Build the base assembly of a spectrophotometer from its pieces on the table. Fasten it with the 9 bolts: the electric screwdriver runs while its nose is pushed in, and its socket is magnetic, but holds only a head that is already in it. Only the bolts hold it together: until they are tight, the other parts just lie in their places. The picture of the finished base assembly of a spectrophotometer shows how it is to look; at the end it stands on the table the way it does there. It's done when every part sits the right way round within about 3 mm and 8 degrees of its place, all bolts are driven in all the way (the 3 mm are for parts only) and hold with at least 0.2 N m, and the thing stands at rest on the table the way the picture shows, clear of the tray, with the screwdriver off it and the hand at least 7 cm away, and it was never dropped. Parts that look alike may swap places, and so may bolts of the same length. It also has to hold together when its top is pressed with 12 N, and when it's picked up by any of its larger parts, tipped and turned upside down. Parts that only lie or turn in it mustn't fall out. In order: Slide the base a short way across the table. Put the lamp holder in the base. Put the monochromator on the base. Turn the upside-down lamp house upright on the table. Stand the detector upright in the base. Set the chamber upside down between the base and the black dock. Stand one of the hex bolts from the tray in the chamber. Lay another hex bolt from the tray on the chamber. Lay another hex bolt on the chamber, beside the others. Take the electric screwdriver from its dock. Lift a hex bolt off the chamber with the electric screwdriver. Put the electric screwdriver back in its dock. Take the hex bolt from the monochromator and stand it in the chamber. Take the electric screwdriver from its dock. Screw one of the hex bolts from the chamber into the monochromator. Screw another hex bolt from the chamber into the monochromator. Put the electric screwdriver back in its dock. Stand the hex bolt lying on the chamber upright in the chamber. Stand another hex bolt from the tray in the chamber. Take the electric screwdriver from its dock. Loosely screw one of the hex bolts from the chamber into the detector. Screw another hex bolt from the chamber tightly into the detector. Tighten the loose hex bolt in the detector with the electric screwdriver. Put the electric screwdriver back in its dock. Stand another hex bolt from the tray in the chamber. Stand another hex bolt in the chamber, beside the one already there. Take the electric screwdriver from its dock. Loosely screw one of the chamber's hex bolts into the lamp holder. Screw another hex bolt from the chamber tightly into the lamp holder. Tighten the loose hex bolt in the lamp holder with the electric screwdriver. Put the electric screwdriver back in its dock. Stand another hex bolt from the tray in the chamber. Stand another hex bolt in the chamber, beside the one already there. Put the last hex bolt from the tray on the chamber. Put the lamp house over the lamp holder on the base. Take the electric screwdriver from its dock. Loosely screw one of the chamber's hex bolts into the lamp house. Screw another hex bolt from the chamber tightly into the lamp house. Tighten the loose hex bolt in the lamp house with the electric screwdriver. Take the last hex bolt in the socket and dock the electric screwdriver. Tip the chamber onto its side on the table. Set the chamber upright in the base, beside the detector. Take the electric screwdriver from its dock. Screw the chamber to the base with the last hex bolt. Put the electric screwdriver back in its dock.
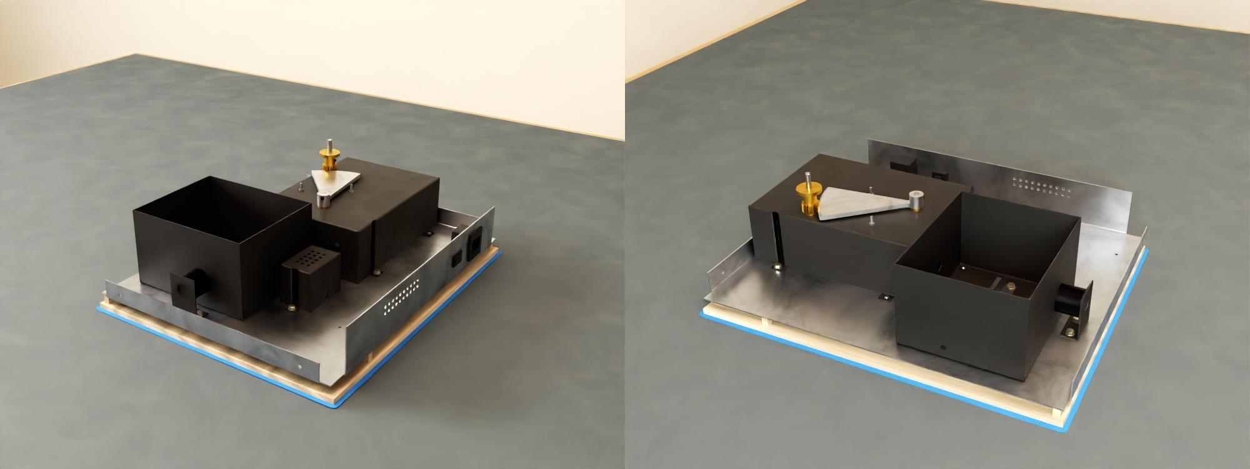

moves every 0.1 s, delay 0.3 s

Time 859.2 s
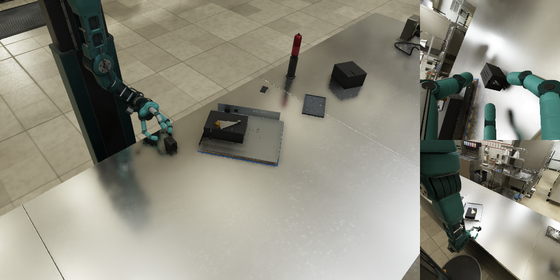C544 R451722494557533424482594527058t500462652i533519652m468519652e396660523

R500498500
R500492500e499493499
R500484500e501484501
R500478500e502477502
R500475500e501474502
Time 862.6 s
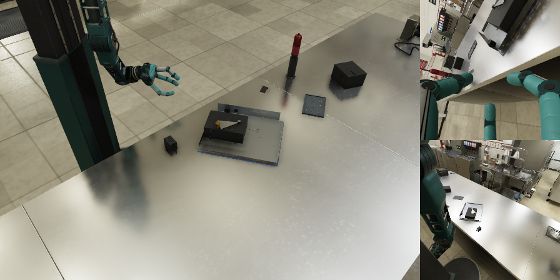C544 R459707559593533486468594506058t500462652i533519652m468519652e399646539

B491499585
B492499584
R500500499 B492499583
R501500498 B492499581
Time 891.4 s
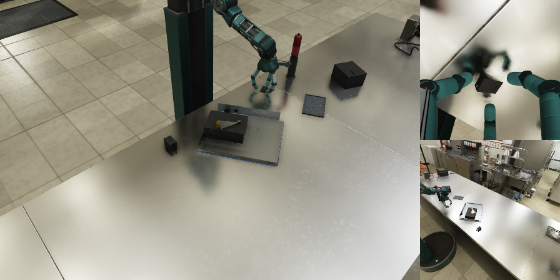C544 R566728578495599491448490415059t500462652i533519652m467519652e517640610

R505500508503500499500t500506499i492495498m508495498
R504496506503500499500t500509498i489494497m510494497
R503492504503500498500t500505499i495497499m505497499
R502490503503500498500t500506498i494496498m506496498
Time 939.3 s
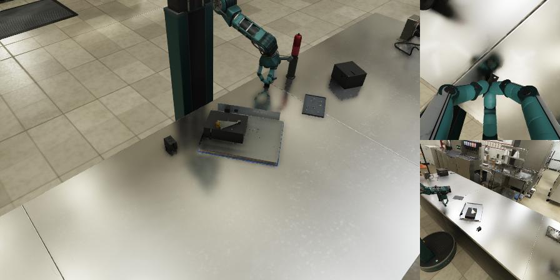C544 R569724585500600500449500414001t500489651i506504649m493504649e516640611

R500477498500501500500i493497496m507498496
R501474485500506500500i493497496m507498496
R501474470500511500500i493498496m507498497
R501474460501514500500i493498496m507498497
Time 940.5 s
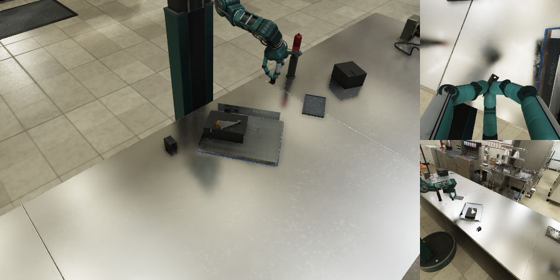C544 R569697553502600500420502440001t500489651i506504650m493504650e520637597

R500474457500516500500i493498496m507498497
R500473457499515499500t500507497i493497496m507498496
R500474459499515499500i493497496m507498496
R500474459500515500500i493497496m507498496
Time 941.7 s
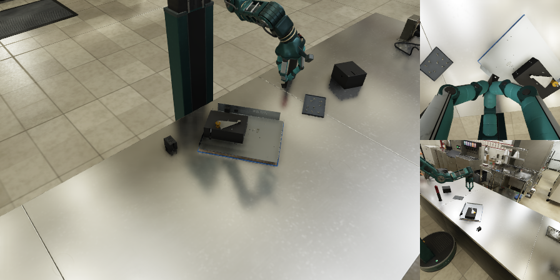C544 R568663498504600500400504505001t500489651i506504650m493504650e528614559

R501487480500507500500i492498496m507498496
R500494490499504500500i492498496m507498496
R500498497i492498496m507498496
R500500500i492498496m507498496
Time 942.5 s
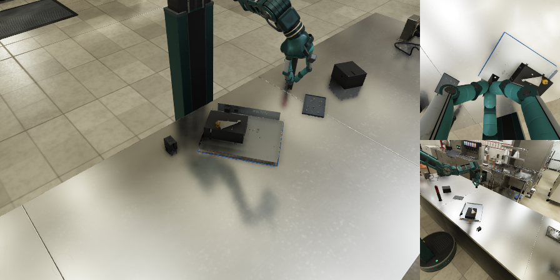C544 R568653482505600498403505525001t500489651i506504650m493504650e529603550

R500509501i492498496m507498497e500509500
R500514501i492498496m507498497e500517500
R500519500i492498496m507498497e500521499
R500522499i492498496m508498496e500523499
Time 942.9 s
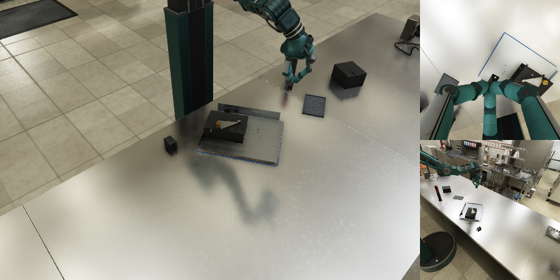C544 R568655482505600498403505525001t500489651i506504650m493504650e529604550

R500527500i492498496m508498496e500527500
R500530500i492498496m507498496e500532500
R500533500i492498496m507498496e501536499
R500535500i492498496m507499496e501540498
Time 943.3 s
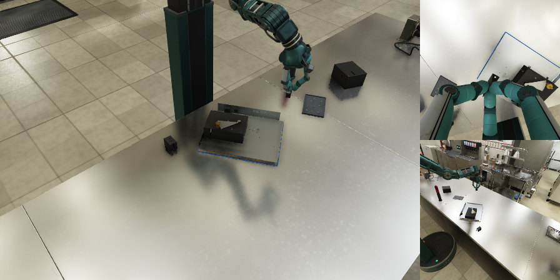C544 R568665482505600498403505525001t500489651i506504650m493504650e529614550

R500536500i492498496m507499496e501545497
R501537499i492498496m507499496e502549496
R501537499i492498496m507499496e502553494
R500535498i492498496m508499497e502556493
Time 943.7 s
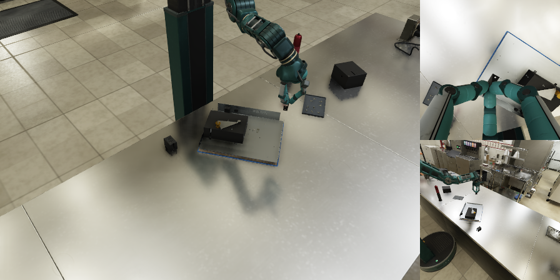C544 R568680482505600497403506525001t500489651i506504650m493504650e529626551

R500533498i492498496m508499497e502558492
R501530498i492498496m508499497e503560491
R501527498i492498496m508499496e503559490
R501523497i492498496m508499496e504557489
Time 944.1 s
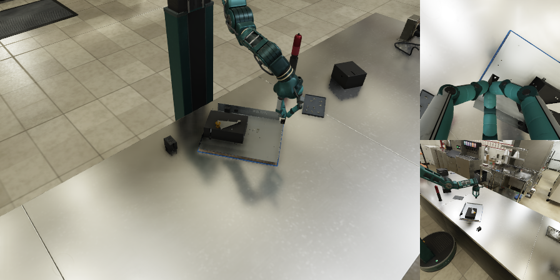C544 R568695482506600496404507525001t500489651i506504650m493504650e528637552

R501519497i492498496m508499496e504554489
R501514497i492498496m507499496e504548489
R501509497i492498496m507499496e504541489
Ri492498496m507499496e503533490
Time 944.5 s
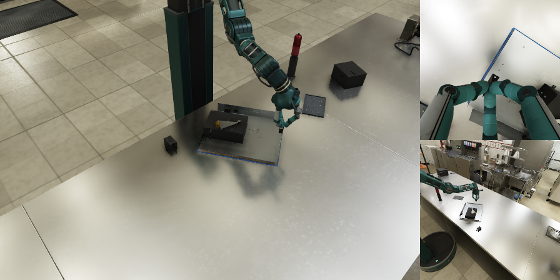C544 R568706483506600496404507525001t500489651i506504650m493504650e528648553

Ri492498496m508499496e503525492
Ri492498496m508499497e502517493
Ri492498496m508499497
Ri492498496m508499497
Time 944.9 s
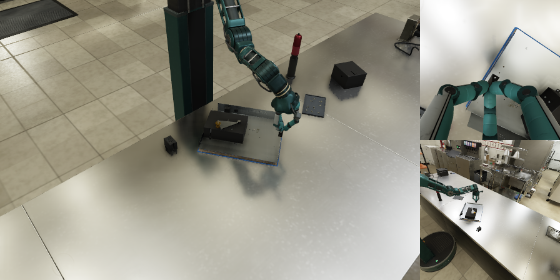C544 R568708482505600497403506525001t500489651i506504650m493504650e529656551

Ri492498496m508499496
Ri492498496m508499496
Ri492498496m508499496
Ri492498496m508499496
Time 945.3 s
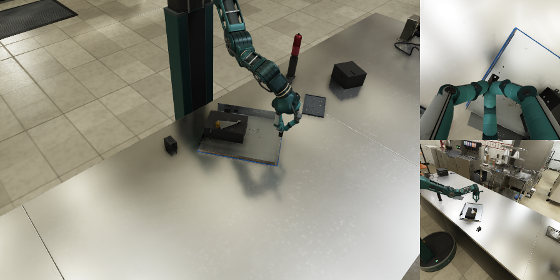C544 R568708482505600498403505525001t500489651i506504650m493504650e529657550

Ri492498496m508499496
Ri492498496m508499496
Ri492498496m508499496
Ri492498496m508499496
Ri492498496m508499496
Ri492498496m508499496
Ri492498496m508499496
Ri492498496m508499496
Ri492498496m508499496
Ri492498496m508499496
Ri492498496m508499496
Ri492498496m508499496
Ri492498496m508499496
Ri492498496m508499496
Ri492498496m508499496
Ri492498496m508499496
Ri492498496m508499496
Ri492498496m508499496
Ri492498496m508499496
Ri492498496m508499496
Ri492498496m508499496
Rt500506497i492498496m508499496
Ri492498496m508499496
Rt500508496i494497496m506497496
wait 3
Ri494497497m506497497
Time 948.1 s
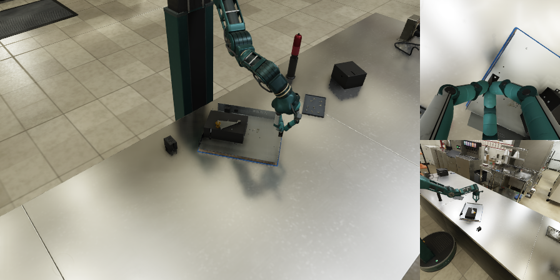C544 R568708482505600498403505525001t500489651i506504650m493504650e529657550

hold
hold
hold
hold
hold
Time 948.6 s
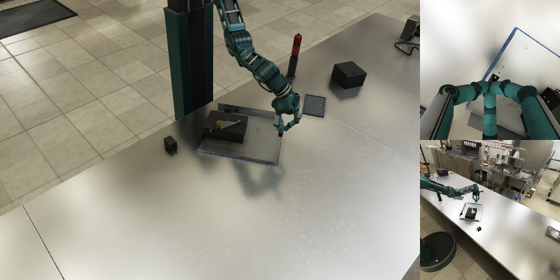C544 R568708482505600498403505525001t500489651i507504650m493504650e529657550

hold
Rt500508495
Rt500509495
Rm505497497
hold
Ri495497497
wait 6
Ri495498498m505498498
hold
hold
Ri495498497m505498497
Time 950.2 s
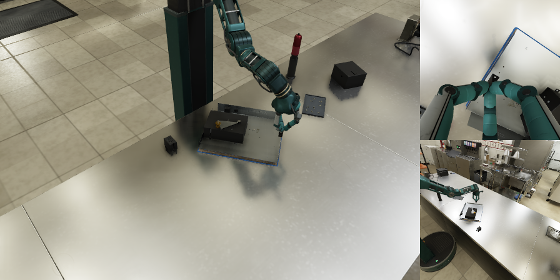C544 R568708482505600498403505525001t500490651i507504650m493504650e529657550

Ri495498497m505498497
Ri495498497m505498497
Ri495498498m505498498
Ri495498498m505498498
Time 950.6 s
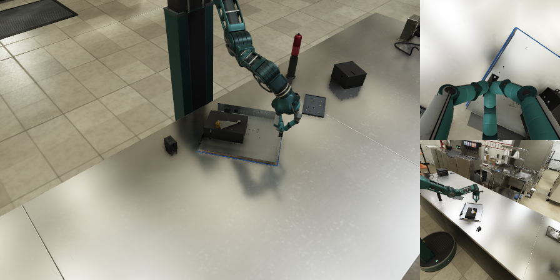C544 R568708482505600498403505525001t500490651i507504650m493504650e529657550

Ri495498498m505498498
Ri495498497m505498497
Ri495498497m505498497
Ri495498497m505498497
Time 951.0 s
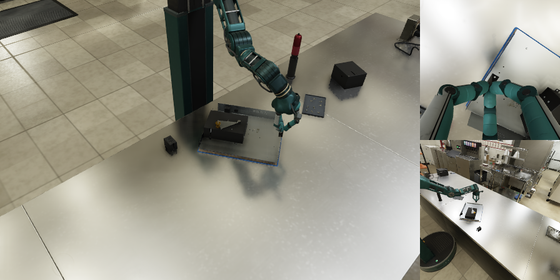C544 R568708482505600498403505525001t500490651i507504650m493504650e529657550

Ri495499498m505499498
Ri495499498m504499498
Ri495499498m504499498
Ri495499498m505499498
R499501500i495499498m505499498
R498507501i495499498m505499498
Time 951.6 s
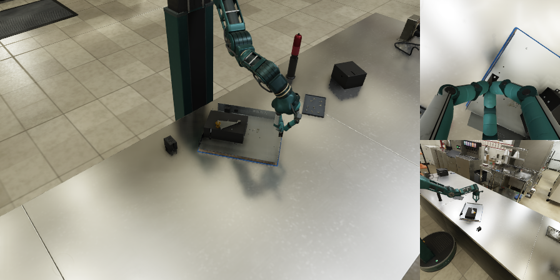C544 R568708482505600498403505525001t500490651i507504650m493504650e529657550

R497513502i495499498m505499498
R496517502501500500500i495499498m504499498
R496517501i495499498m504499498
R497513501500500499500i495499498m504499498
R499509501i495499498m504499498
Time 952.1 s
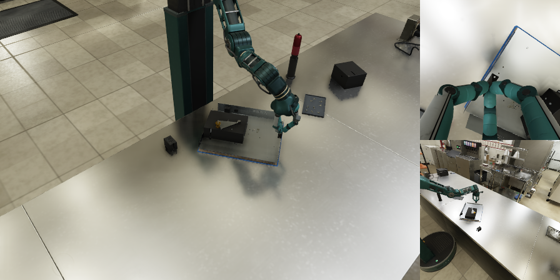C544 R567712482505600499403505525001t500490651i507504650m493504650e528659551

R500506500i495499498m504499498
R501505500i495499498m504499498
R502504500i495499498m504499498
R503504500i495499498m504499498
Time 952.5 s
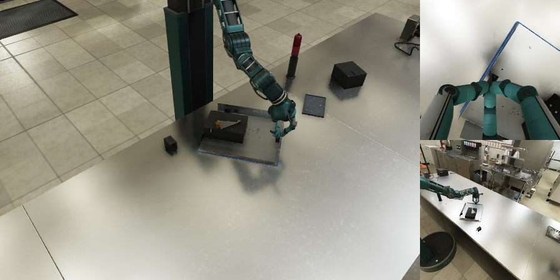C544 R566717483506600499403506525001t500490651i507504651m493504650e528659551

R503503499i495499498m504499498
R503503499i495499498m505499498
Ri495499498m505499498
Ri495499498m505499498
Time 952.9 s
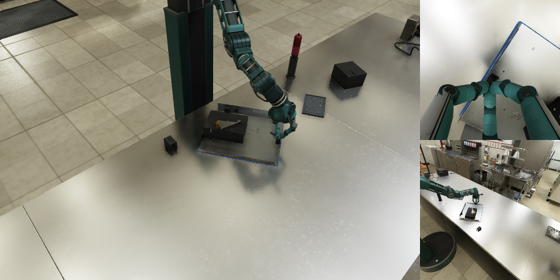C544 R567719483506600499403506525001t500490651i507504651m493504650e528659551

Ri495499498m505499498
Rt500508496i495499498m505499498
Ri495500498m505499498
R500502500i495500498m505499498
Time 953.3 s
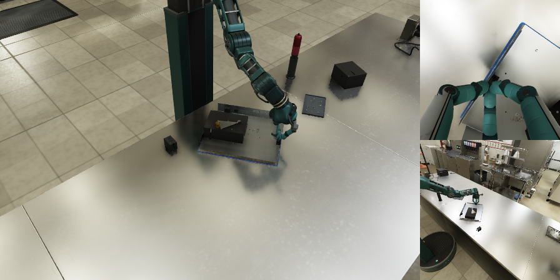C544 R568720482506600499403506525001t500490651i507504651m493504651e528658550

R500504500i495500498m505499498
R500504500i495500498m505499498
R500503500i495500498m505499498
Ri495500498m505499498
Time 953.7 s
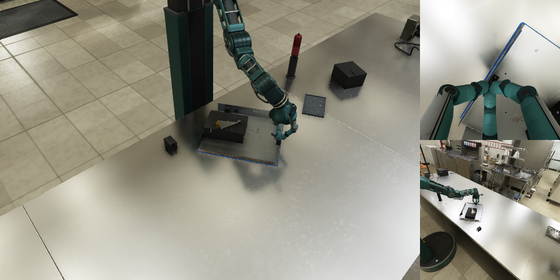C544 R568720482506600499403506525001t500489651i507504651m493504651e528658550

Ri495500498m505499498
Ri495500498m505499498
Ri495500498m505499498
Ri495500498m505499498
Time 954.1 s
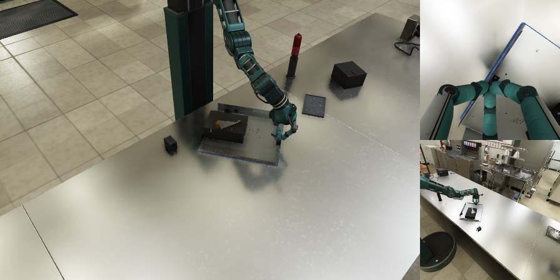C544 R568720482506600499403506525001t500489651i507504650m493504651e528658550

R500503500501500501500t500506497i497500499m503499499
Rt500502499i499500499m501500499
Rt500499500i501500500m499500500
Rt500499500i501501500m499501500
R499502500t500498500i502501500m498501500
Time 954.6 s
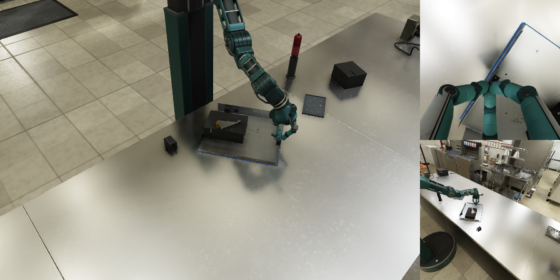C544 R568720482506600499403506525001t500489651i507504650m493504651e529657550

Rt500498500i502501500m498501500
Rt500496499i504502500m496502500
hold
Rt500498500i505503501m496503501
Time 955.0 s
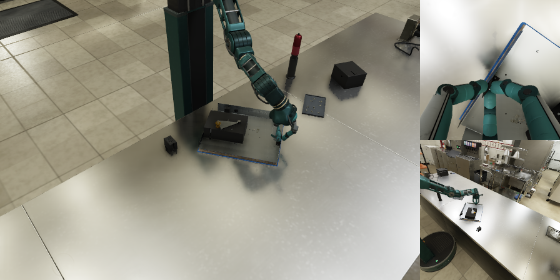C544 R568721482505600499403505525005t500487651i508505650m491505650e529657550

Rt500498501m496502501
Rt500496502i506504502m494503502
Rt500496501m495503501
hold
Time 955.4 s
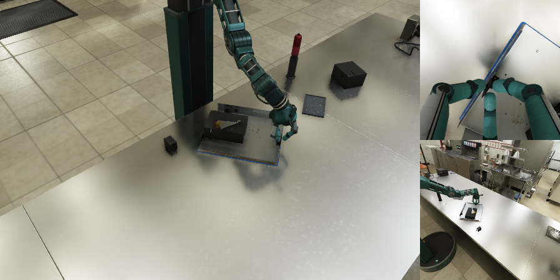C544 R568721482505600499403505525015t500483651i513508651m487508651e529657550

Rt500498500
Rt500497500i503502500m497502500
R500499500t500495500i504503500m496502500
R500498500
hold
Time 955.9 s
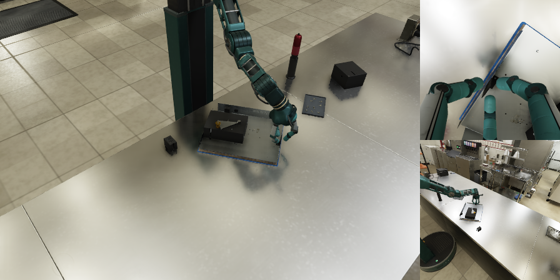C544 R568721482505600499403505525024t500479652i518510652m482510652e529657550

hold
hold
hold
hold
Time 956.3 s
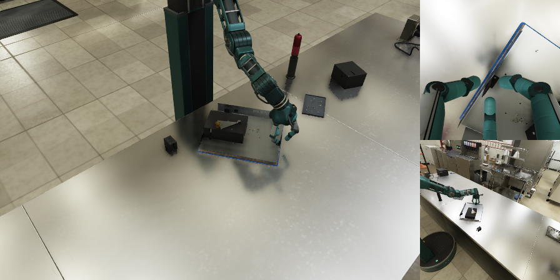C544 R568720482505600499403505525033t500474652i522513652m478512652e529657550

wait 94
R500497500
R500493501
R500486501
R501478500t500499500i501501500m499501500
R508476508500499500500t500494500i506503500m494504500
R519481522500497500500t500497500i503502500m497502500
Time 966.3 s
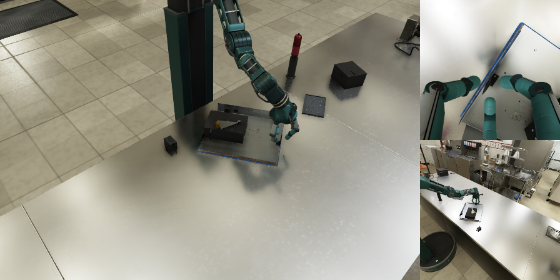C544 R568717482505600499403505525033t500474652i522513652m478512652e529658550

R528488534500496500500t500495500i505503500m495503500
R532490538500496501500t500495500i504502500m496502500
R533491538500495501500t500494500i506503500m494503500
R533491538500495501500t500494500i505503500m495503500
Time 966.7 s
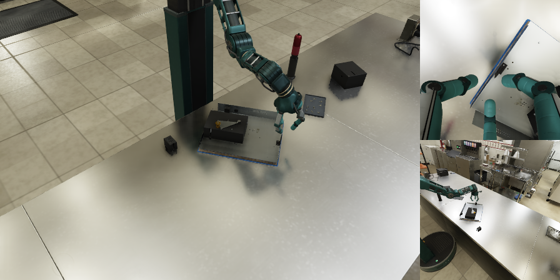C544 R575709490506600499402506521042t500470652i526515652m474515652e532663556

R532491538501495500500i504503500m495503500
R532491538501495500500t500496500i503502500
R533491539500495501500t500495500i505503500m495503500
R532491539500495501500t500495500
